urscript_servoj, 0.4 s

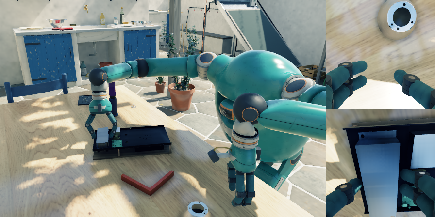R joints 91 67 -52 82 91 -84 -124, 611 -254 65, 8 22 -97, -94 35 1, 52, tips 0 -35 145, 12 34 146, -12 34 146. L joints 86 92 -45 115 -80 95 -71, 456 331 132, 0 0 -100, -45 -89 0, 37, tips 0 27 145, 12 -27 147, -12 -27 147. Torso joints 362. Base. Camera 891 683 590, -48 -78 -39, -86 52 1
servoj([1.5955, 1.1697, -0.9114, 1.4313, 1.5964, -1.4746, -2.1726]) # right
rq_move(149) # right
set_thumb([0.000, -0.035, 0.145]) # right
set_index([0.012, 0.034, 0.146]) # right
set_middle([-0.012, 0.034, 0.146]) # right
servoj([1.5020, 1.6130, -0.7883, 2.0008, -1.3985, 1.6608, -1.2315]) # left
rq_move(180) # left
set_thumb([0.000, 0.027, 0.145]) # left
set_index([0.012, -0.027, 0.147]) # left
set_middle([-0.012, -0.027, 0.147]) # left
set_torso([0.362])
set_base([0.000, 0.000, 0.0000])

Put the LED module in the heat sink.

servoj([1.6265, 1.1779, -0.8978, 1.4316, 1.6109, -1.5141, -2.1651]) # right
rq_move(148) # right
set_thumb([0.000, -0.036, 0.146]) # right
